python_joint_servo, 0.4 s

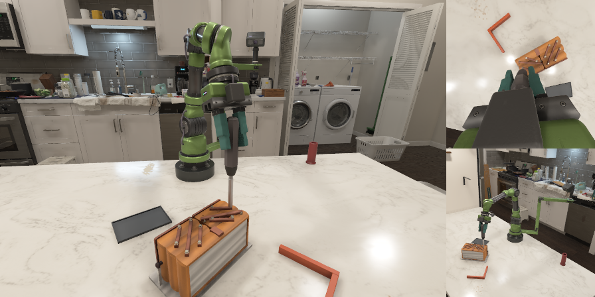R joints 8 8 -29 95 -9 69 -39, 378 -241 278, 32 -13 -94, -36 -93 1, 33. Camera 634 -599 417, -59 74 -33, 78 62 0
arm.servo_j([0.148, 0.140, -0.509, 1.656, -0.153, 1.211, -0.674])
arm.gripper.move(0.033)

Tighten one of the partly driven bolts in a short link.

arm.servo_j([0.148, 0.143, -0.509, 1.669, -0.151, 1.196, -0.668])
arm.gripper.move(0.023)
